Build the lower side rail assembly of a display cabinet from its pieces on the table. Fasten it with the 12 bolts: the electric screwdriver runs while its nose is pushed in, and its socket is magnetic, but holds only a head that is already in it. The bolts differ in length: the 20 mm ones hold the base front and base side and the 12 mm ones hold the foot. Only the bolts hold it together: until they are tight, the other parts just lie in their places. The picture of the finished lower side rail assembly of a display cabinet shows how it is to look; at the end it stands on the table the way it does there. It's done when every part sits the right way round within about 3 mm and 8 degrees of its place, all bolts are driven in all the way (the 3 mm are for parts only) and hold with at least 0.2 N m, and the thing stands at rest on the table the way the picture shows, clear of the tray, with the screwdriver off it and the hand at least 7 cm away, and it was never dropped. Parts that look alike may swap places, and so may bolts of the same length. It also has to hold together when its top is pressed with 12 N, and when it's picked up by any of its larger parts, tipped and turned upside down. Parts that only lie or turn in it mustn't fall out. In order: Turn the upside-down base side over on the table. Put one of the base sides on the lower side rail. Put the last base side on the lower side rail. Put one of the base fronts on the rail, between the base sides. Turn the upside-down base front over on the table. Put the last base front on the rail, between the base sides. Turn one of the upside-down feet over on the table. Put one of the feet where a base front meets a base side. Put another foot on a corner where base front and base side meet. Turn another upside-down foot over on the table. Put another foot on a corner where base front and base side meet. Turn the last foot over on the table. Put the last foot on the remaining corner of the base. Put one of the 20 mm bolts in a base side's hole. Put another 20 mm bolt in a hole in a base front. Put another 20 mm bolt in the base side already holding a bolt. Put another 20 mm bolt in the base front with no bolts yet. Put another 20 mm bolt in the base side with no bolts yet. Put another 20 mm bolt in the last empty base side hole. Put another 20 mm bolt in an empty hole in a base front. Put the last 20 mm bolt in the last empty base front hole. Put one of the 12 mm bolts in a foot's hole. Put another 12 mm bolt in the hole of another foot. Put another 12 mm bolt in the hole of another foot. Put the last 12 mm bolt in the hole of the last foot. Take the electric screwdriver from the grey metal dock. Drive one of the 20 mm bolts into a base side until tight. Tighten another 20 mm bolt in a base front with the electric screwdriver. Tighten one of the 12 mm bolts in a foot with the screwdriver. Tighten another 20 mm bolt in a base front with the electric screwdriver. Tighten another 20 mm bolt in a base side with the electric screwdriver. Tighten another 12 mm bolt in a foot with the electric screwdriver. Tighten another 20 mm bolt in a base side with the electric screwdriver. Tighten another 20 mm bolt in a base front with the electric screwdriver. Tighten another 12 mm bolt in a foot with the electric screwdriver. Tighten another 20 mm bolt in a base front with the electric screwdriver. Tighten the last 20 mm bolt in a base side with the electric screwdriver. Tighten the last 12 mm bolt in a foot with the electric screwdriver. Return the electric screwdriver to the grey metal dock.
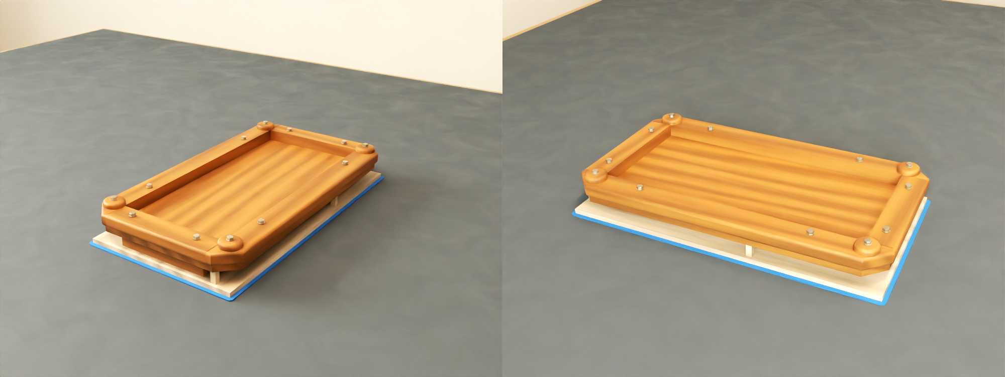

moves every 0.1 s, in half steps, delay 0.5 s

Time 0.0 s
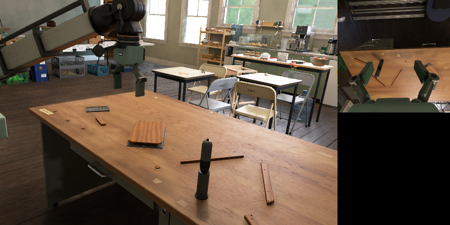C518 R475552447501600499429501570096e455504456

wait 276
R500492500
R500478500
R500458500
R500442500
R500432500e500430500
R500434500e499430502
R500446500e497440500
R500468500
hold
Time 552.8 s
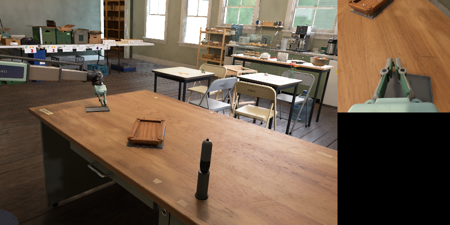C518 R409631672537565434414499450006e375589690

R560490373527500514500
R562490375527500514500
R561490376527500514500
R559488378527500514500
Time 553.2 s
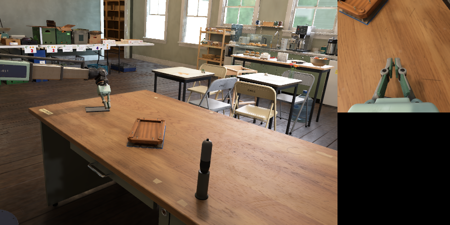C518 R419629652532577445414499449006e385582667

R560488381526500516500
R561486379526500516500
R562488377527500514500
R563488376525500513500
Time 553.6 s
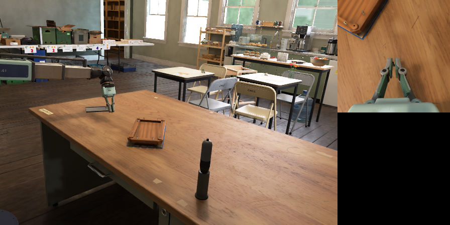C518 R428628635526586456414499449006e396576642

R562490375525500513500
R561488376525500513500
R559490378527500514500
R559492378527500514500
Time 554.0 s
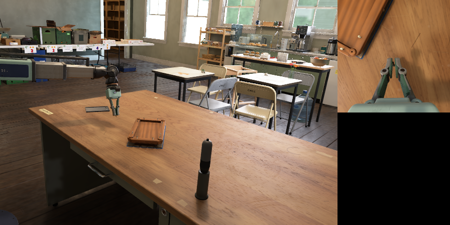C518 R439626613517594471414499449006e408571619

R559496378526500516500
R558500377526500516500
R557504378526500516500
R552510388524500515500
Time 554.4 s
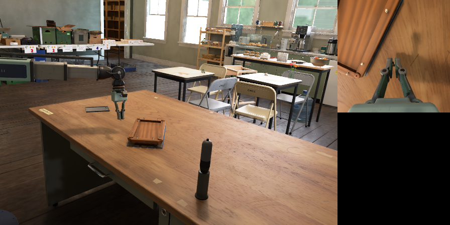C518 R448624595510598483414500449006e421567595

R545516405521500512500
R532522430514500508500
R521524456509500504500
R511522478
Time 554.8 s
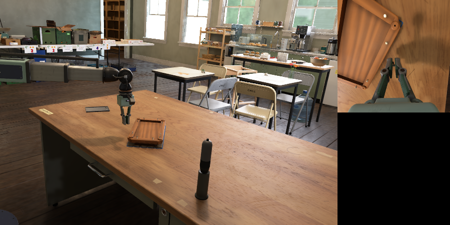C518 R458624573501600499414500449006e434566572

hold
hold
hold
hold
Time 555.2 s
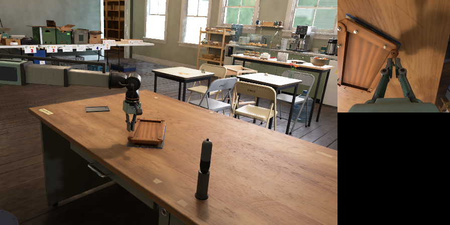C518 R464626561495600508414500449006e444569556

hold
hold
hold
hold
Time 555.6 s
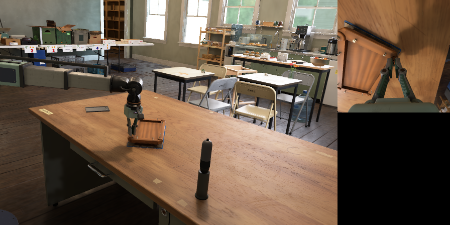C518 R465628559495599510414501449006e444571554

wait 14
R500502500501500498500
R500502500502500497500
R500504500503500495500
R500504497503500495500
R500506497
R501506498502500497500
R500508500
hold
hold
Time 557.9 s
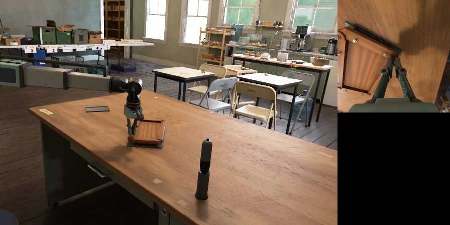C518 R465629559497599511414503449006e443571554

R500500500
hold
hold
hold
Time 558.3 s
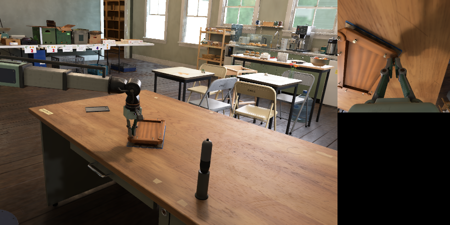C518 R465630559498599512414505449006e442572553

hold
hold
hold
hold
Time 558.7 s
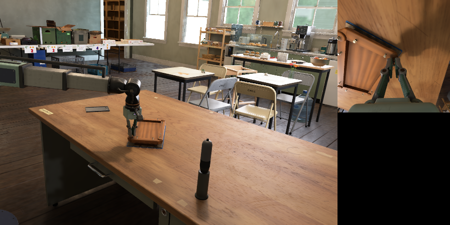C518 R465630559498599512414505449006e442572553

R500496500
hold
hold
R500498500
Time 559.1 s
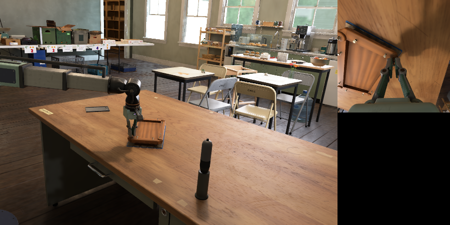C518 R465630559498599512414505449006e442572553

hold
hold
hold
hold
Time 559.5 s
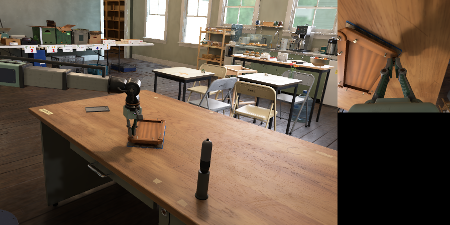C518 R465629559498599512414505449006e442571553

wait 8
R500502503
hold
hold
R500504500
hold
R500506500
hold
R500504500
hold
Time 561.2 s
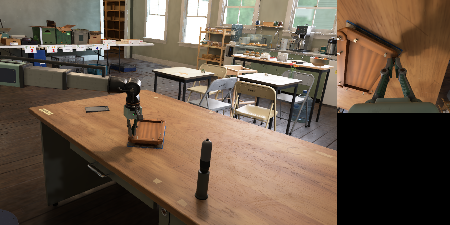C518 R465629559498599512414505449006e442571553

R500500500
hold
hold
hold
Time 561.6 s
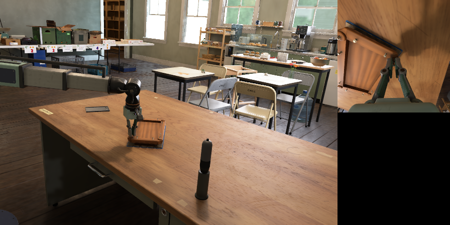C518 R465630559498599512414505449006e442572553

hold
hold
hold
R500498500
R500496500
R500494500
R500496500
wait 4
